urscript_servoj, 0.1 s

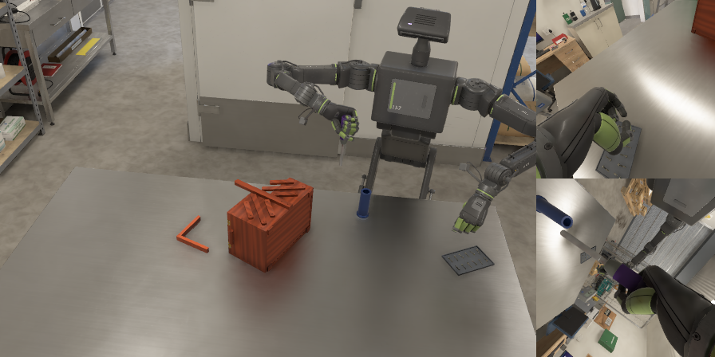R joints 94 69 -81 110 -34 48 37, 471 -142 1129, 73 63 -28, -68 71 -20, 0, tips 35 61 104, 19 34 71, 5 34 71, -9 31 66, -21 38 54. L joints 77 65 -88 103 74 -42 39, 521 242 890, -5 -29 -96, -99 17 0, 0, tips 18 -35 106, 19 -59 108, 6 -43 74, -10 -40 66, -21 -39 60. Torso joints 392. Base. Camera 1996 96 2090, -76 -27 -60, -34 94 1
servoj([1.6354, 1.2055, -1.4179, 1.9230, -0.5959, 0.8391, 0.6438]) # right
rq_move(255) # right
set_thumb([0.035, 0.061, 0.104]) # right
set_index([0.019, 0.034, 0.071]) # right
set_middle([0.005, 0.034, 0.071]) # right
set_ring([-0.009, 0.031, 0.066]) # right
set_little([-0.021, 0.038, 0.054]) # right
servoj([1.3436, 1.1265, -1.5288, 1.8024, 1.2992, -0.7407, 0.6779]) # left
rq_move(254) # left
set_thumb([0.018, -0.035, 0.106]) # left
set_index([0.019, -0.059, 0.108]) # left
set_middle([0.006, -0.043, 0.074]) # left
set_ring([-0.010, -0.040, 0.066]) # left
set_little([-0.021, -0.039, 0.060]) # left
set_torso([0.392])
set_base([0.000, 0.000, 0.0000])

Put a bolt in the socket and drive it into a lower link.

servoj([1.6481, 1.2027, -1.4127, 1.9171, -0.5978, 0.8518, 0.6627]) # right
set_thumb([0.035, 0.063, 0.103]) # right
set_index([0.020, 0.045, 0.058]) # right
set_middle([0.005, 0.043, 0.057]) # right
set_ring([-0.010, 0.042, 0.051]) # right
set_little([-0.020, 0.038, 0.054]) # right
servoj([1.3617, 1.1298, -1.5350, 1.8098, 1.3063, -0.7484, 0.6814]) # left
rq_move(255) # left
set_thumb([0.017, -0.036, 0.106]) # left
set_index([0.018, -0.058, 0.107]) # left
set_middle([0.006, -0.043, 0.075]) # left
set_torso([0.368])
set_base([0.000, 0.000, 0.0002])
